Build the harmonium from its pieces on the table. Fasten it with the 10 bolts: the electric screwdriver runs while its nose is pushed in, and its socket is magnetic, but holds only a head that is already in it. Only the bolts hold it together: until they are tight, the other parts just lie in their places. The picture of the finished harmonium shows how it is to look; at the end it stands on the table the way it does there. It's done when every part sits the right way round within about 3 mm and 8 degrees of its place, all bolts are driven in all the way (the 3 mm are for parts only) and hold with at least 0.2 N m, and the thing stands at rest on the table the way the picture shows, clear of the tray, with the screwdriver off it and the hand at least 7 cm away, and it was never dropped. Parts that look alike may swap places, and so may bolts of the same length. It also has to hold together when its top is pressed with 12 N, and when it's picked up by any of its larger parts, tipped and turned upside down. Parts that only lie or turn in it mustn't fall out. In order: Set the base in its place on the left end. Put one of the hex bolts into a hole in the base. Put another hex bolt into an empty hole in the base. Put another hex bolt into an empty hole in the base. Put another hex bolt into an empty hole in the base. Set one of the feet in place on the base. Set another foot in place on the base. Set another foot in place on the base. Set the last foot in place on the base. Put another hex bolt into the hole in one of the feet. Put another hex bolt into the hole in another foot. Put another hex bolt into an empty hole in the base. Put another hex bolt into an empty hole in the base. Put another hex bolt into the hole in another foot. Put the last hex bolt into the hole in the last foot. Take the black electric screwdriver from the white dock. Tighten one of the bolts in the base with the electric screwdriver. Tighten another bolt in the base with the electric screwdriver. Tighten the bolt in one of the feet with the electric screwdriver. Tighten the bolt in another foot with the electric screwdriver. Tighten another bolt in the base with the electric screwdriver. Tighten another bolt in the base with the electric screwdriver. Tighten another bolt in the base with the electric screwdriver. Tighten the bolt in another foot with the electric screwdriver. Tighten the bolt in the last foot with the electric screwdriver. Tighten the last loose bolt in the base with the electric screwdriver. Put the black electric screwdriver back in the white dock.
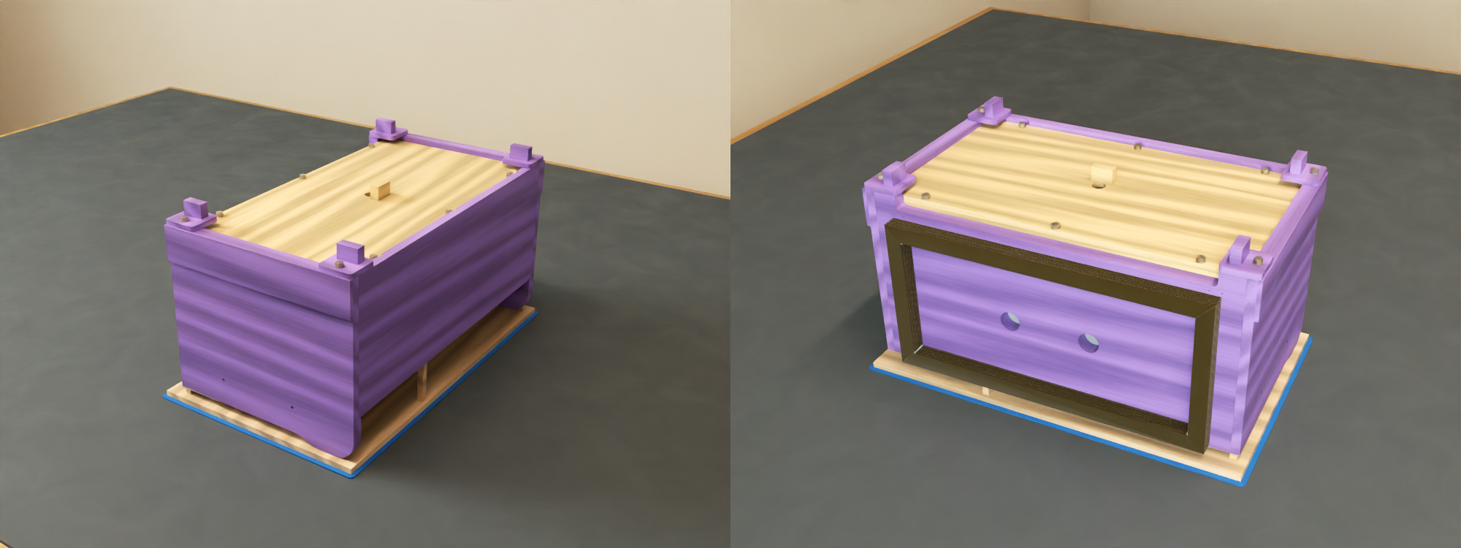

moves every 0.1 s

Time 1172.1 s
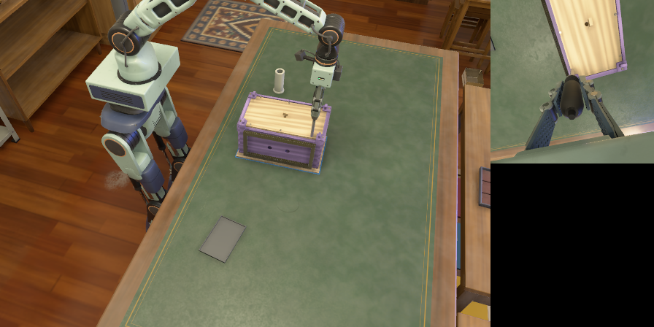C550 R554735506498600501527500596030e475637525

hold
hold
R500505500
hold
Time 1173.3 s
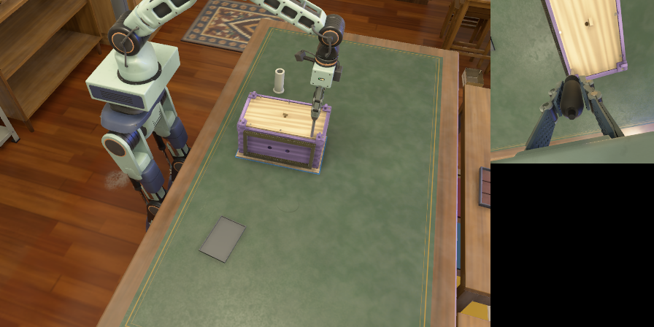C550 R554735506498600501527500596030e476637525

hold
hold
hold
hold
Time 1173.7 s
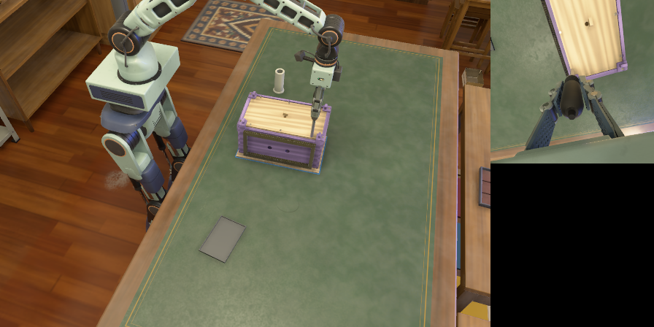C550 R554735506498600501527500596030e475637525

hold
R499506499
hold
hold
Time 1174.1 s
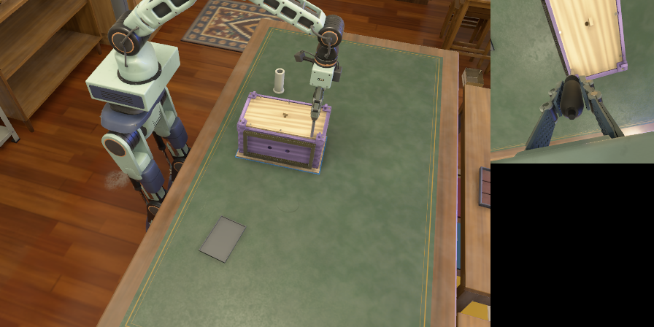C550 R554736505498600501527499596030e475637525

R500505500
hold
hold
hold
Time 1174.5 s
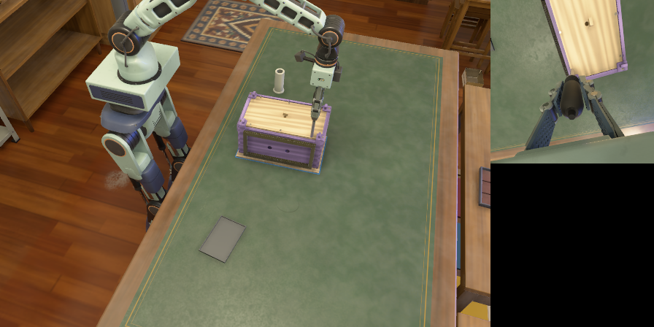C550 R554736505498600501527500596030e475637525

hold
hold
hold
R499505500
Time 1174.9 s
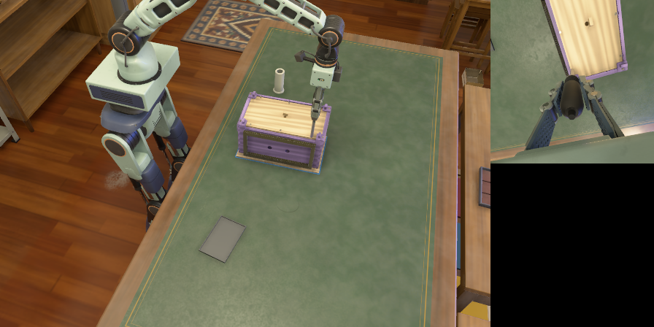C550 R554736505498600501527500596030e475637525

hold
hold
R500505500
hold
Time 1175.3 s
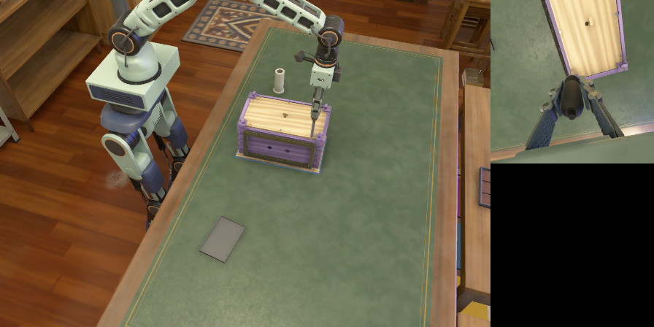C550 R554736505498600501527500596030e475637525

hold
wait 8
R499504500
R499502500
R499498501
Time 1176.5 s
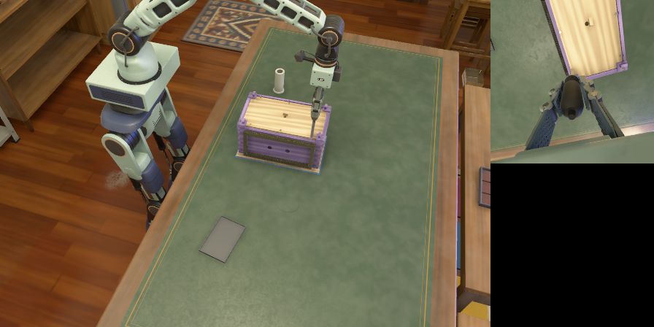C550 R554735505498600501527500596030e475637525

R498493501
R491487502
R482481504
R474484506
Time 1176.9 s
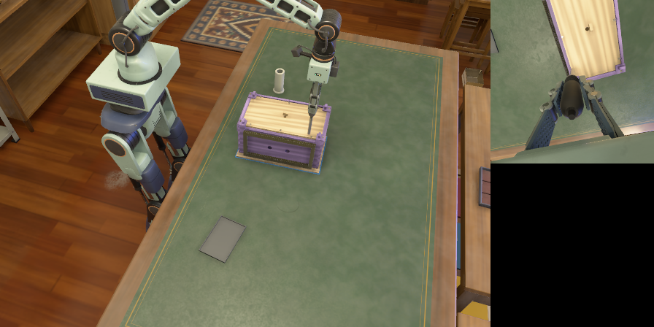C550 R551732506498600501527500596030e471632526

R469490507
R466494508
R465497509
R470501509
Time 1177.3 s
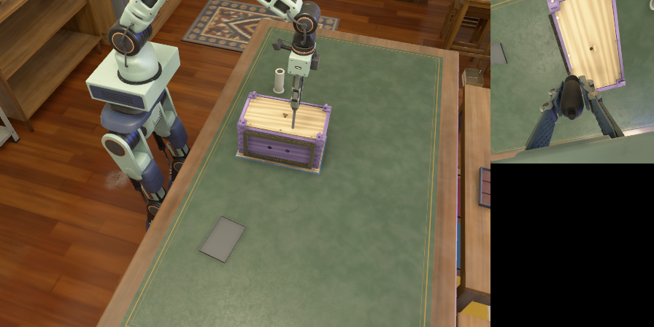C550 R535728510499600501527500596030e460621529

R478504506
R486505504
R494504502
R498502501
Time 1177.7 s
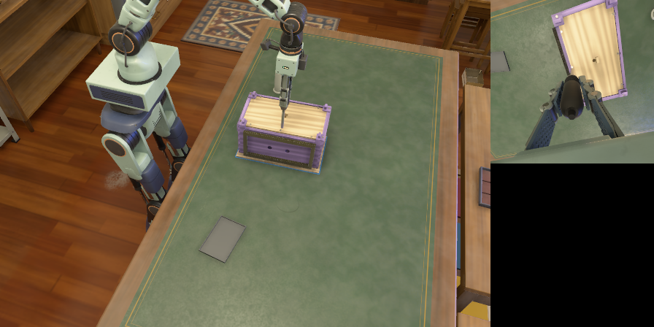C550 R528730512498600501527500596030e456618530

hold
hold
hold
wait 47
R499501500
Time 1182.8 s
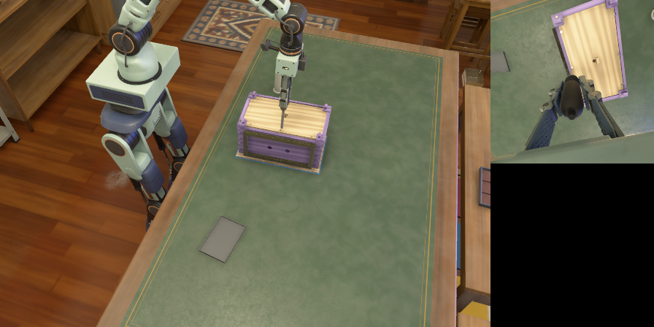C550 R528731512498600501527500596030e456619530

R498502501
R498503501
R498503502
R498503501
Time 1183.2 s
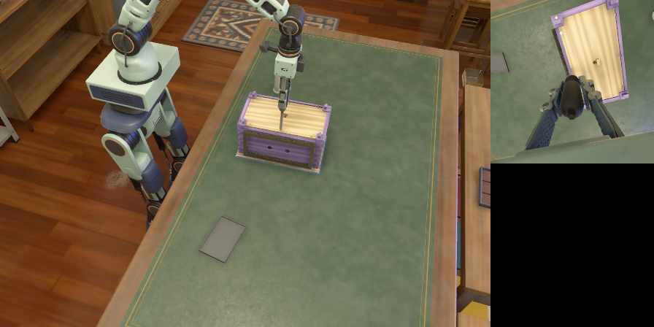C550 R528732512498600501527500596030e456619530

R499502501
R500502500
R500502499
R500501499
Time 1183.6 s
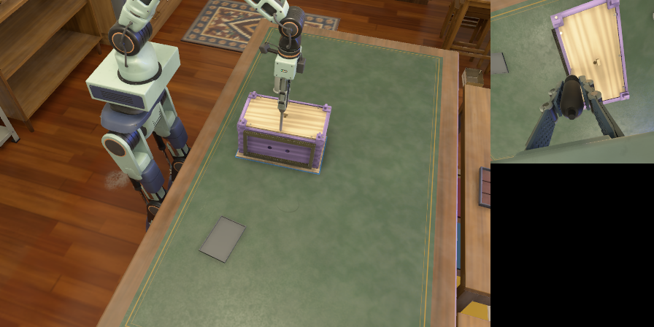C550 R528733512498600501527500596030e456619530

R499501500
R500502500
R501503500
R501504500
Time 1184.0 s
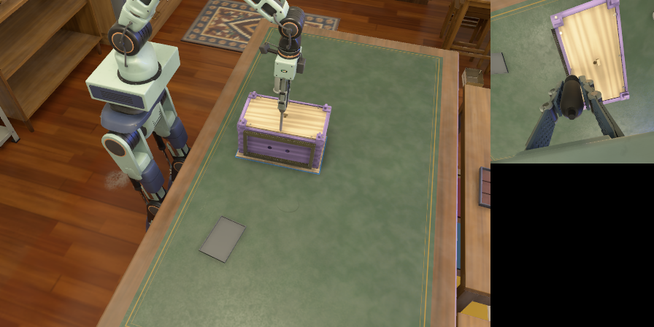C550 R528734512498600501527500596030e456619530

hold
R500504500
R500506500
R500507500
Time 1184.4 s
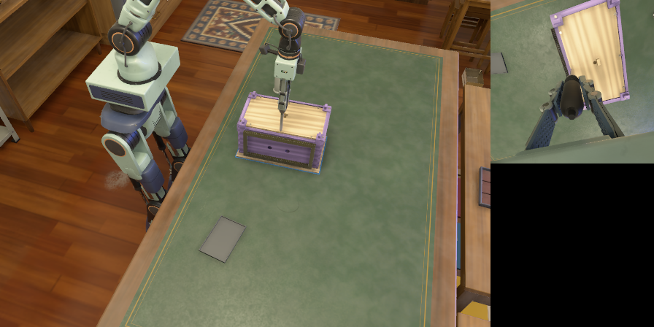C550 R528734513498600501527500596030e457619530

R500507500
R500506500
hold
hold
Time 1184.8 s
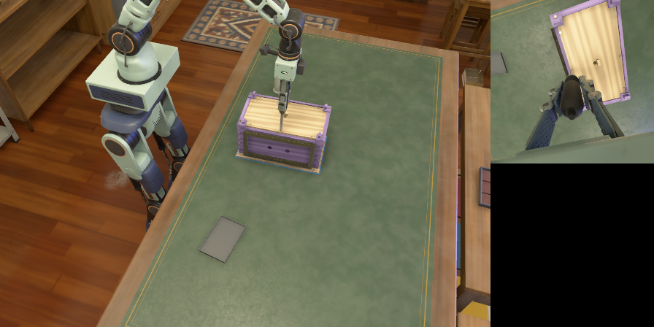C550 R528735513498600501527500596030e457620530

hold
hold
hold
hold
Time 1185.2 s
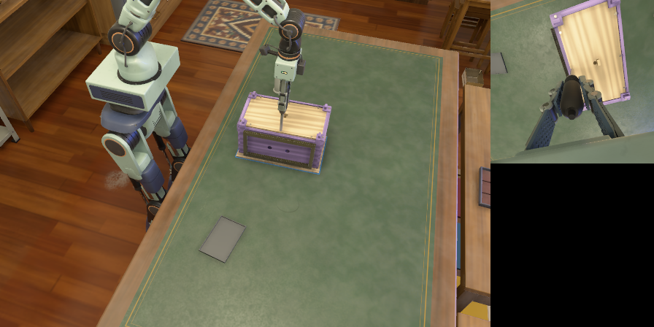C550 R528735513498600501527500596030e457620530

hold
hold
hold
hold
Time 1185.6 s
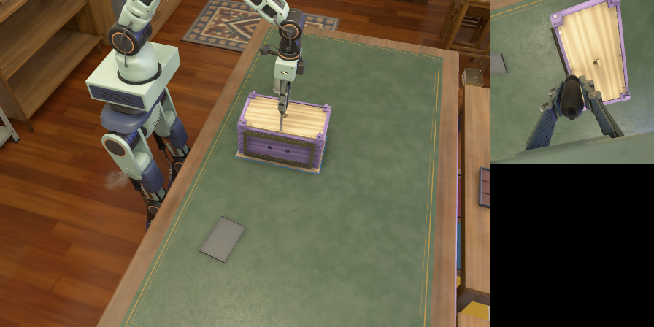C550 R528735513498600501527500596030e457620530

R500505500
hold
hold
hold
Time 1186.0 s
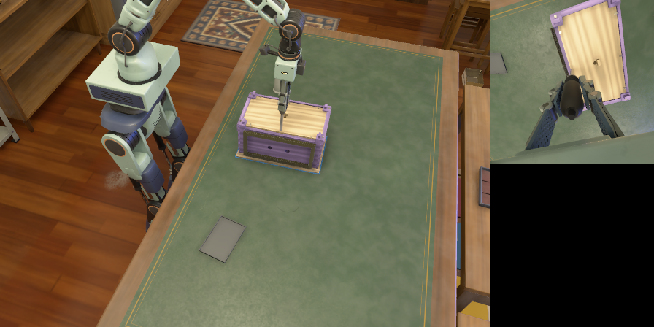C550 R528735513498600501527500596030e457620530

R500505500
hold
hold
R499505500
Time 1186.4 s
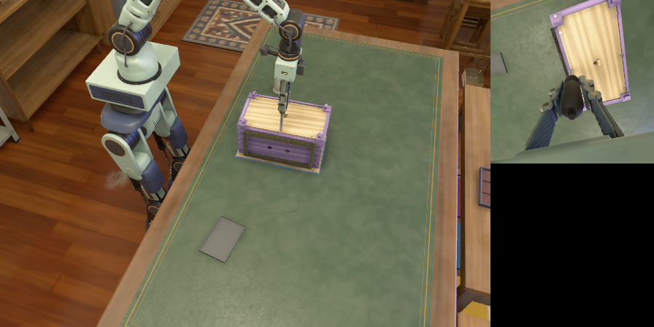C550 R528735513498600501527500596030e457620530

hold
hold
hold
R500505500
